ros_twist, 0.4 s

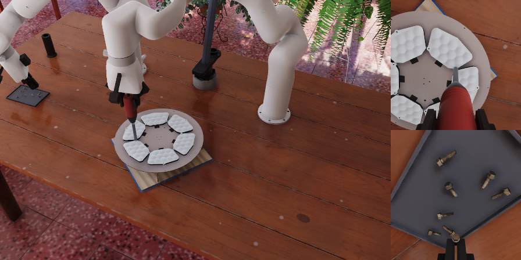R 376 -605 55, -20 29 -94, -74 -67 -5, 2. L 472 -39 250, -1 0 -100, 25 -97 0, 36. Camera 1195 552 1015, -64 -32 -70, -44 90 0

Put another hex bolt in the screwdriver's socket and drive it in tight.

right_twist: {linear: {x: 0.024, y: 0.190, z: 0.066}, angular: {x: 0.58, y: -0.41, z: 1.05}}
right_gripper: {position: 0.000}
left_twist: {linear: {x: -0.002, y: -0.001, z: -0.003}, angular: {x: 0.00, y: 0.00, z: 0.00}}
left_gripper: {position: 0.000}
